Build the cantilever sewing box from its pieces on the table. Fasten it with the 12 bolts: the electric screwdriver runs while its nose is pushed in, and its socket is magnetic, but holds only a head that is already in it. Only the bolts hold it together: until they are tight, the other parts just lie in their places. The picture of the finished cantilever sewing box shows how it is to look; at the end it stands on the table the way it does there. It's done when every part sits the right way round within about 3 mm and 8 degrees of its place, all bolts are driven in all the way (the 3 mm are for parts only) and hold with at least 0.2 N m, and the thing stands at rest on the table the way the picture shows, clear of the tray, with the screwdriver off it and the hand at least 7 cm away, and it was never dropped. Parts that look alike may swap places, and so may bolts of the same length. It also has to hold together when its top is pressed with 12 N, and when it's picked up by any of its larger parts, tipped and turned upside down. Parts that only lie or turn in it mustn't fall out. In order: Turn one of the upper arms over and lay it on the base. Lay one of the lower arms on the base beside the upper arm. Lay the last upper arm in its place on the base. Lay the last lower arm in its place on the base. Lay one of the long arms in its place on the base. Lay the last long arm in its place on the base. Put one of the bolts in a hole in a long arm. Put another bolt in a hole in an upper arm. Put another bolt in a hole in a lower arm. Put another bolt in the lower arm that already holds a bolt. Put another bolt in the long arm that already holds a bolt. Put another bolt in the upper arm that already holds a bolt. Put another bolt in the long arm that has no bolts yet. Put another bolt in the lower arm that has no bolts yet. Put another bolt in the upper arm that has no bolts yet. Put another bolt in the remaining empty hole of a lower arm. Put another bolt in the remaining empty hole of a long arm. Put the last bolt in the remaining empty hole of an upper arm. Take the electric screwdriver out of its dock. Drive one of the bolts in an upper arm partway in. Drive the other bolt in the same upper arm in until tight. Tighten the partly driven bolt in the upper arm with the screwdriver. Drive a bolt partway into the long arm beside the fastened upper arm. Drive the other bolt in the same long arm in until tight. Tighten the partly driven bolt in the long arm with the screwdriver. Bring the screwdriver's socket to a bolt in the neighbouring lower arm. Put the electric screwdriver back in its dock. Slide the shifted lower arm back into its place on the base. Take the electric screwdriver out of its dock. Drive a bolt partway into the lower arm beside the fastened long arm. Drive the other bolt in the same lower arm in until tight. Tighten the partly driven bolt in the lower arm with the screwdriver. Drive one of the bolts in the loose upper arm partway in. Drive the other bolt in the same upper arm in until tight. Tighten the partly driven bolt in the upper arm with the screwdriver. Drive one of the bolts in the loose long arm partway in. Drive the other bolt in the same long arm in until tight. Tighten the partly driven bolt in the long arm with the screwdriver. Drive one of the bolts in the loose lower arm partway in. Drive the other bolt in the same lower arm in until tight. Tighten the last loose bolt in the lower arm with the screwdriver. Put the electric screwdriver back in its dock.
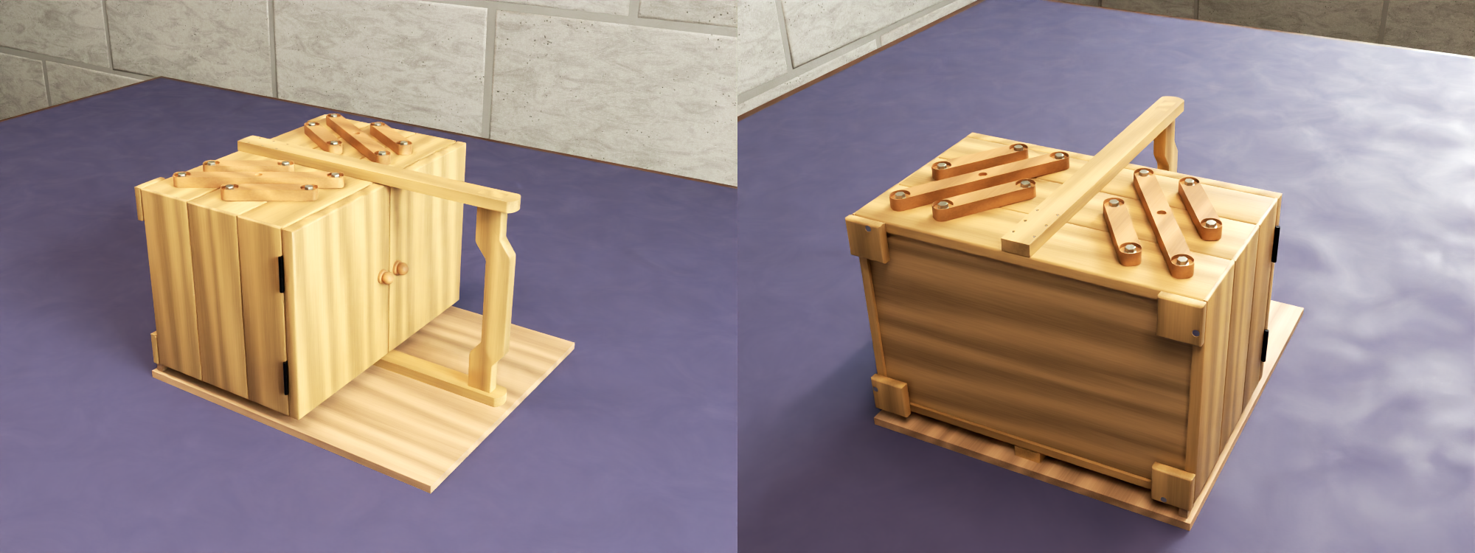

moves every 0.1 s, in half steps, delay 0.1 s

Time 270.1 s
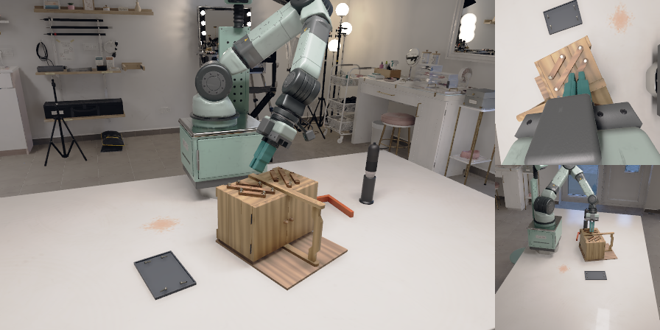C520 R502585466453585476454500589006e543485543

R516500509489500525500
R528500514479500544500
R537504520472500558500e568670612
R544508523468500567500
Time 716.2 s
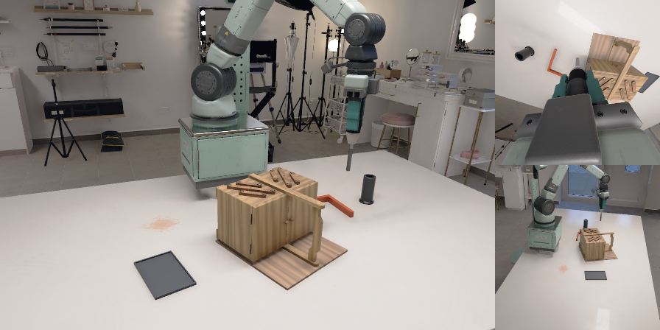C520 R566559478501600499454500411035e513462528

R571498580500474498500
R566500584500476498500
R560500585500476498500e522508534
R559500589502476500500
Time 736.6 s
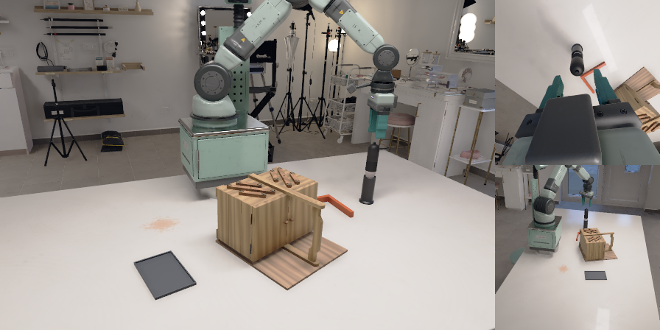C520 R598578528502600500499500400060e532473545

hold
hold
hold
hold
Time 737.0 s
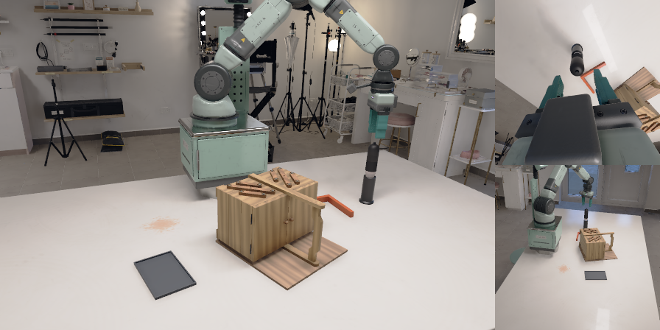C520 R598578528502600500499500400060e532473545

done
